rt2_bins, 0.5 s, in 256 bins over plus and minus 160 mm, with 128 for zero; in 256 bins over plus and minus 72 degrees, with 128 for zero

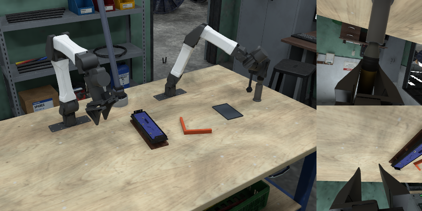R 341 -250 147, 35 16 -92, -43 90 -1, 50. L 378 684 148, -15 92 -37, -99 -16 1, 36. Camera 1456 -687 853, -74 48 -48, 54 84 0

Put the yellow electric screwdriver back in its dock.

0 128 128 128 128 128 128 84 127 129 122 129 128 129 166
